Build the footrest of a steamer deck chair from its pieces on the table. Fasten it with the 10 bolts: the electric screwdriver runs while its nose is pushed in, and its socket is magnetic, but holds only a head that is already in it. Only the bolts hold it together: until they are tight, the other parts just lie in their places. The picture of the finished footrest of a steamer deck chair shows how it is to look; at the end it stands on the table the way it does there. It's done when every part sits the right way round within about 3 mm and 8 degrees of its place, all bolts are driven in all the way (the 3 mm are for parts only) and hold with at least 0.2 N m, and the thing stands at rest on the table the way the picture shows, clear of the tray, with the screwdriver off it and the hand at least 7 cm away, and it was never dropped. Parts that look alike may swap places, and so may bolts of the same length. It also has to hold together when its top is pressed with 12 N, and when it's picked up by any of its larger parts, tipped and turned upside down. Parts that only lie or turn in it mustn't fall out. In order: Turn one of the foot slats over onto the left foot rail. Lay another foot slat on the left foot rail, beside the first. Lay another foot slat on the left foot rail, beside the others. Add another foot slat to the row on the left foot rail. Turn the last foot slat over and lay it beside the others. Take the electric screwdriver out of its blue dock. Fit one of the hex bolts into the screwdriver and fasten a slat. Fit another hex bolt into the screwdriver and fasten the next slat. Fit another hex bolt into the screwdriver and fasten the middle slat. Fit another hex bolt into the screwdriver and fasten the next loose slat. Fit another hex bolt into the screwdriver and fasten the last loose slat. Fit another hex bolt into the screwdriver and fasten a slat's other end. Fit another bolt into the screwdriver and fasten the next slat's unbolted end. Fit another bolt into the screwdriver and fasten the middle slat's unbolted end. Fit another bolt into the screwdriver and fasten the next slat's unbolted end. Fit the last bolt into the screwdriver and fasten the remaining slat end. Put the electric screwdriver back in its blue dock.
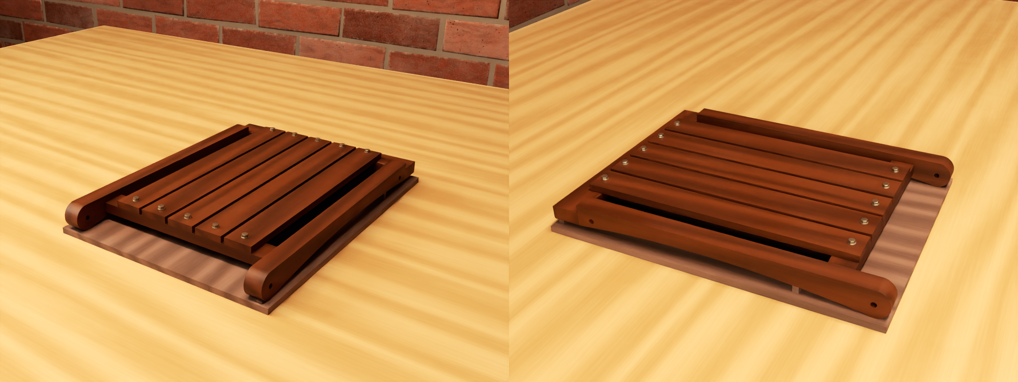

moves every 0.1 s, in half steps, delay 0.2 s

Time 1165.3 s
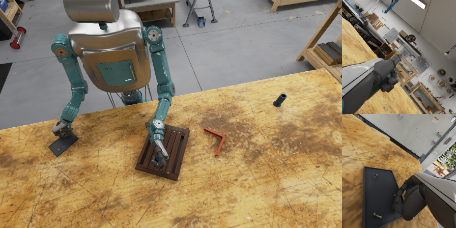C557 R332739368496599484401495490000t518539606i520552608m506544567e343716447 L475680300449495414414505551000t565405580i522467568m505471565e489698423

L502514500500500502500
hold
hold
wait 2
R500494498
R502486498m500500501
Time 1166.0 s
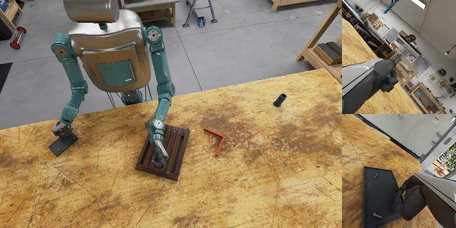C557 R332739368496599484401495490000t518539606i520552608m506544566e343716447 L475680300449495414414505551000t565405580i522467567m505471564e489698423

R500480498t500501499
R500480498i500498499
R500486498m500500501
Rt500501500m500500502
hold
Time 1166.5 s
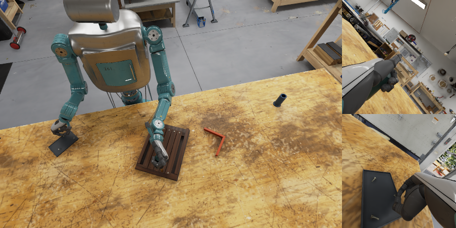C557 R332735368497599484401495490000t518538606i519552608m506544567e343716445 L475680300449495414414505551000t565405580i522467567m505471564e489698423

hold
hold
L504512503
L504504503
L494500501500500498500
L470506497501500484500
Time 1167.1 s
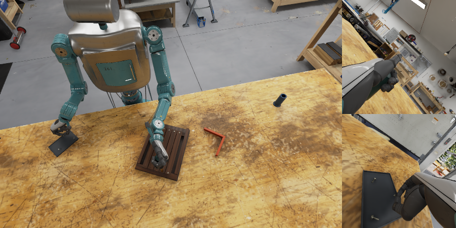C557 R332735368496599484401495490000t518538606i519551608m506544569e343716445 L475680300449495414414505551000t565405580i522467567m505471564e489698423

L448516496501500472500
L438522496502500466500
L439528498504500464500
L442532496504500464500e470502497
L448528496501500468500
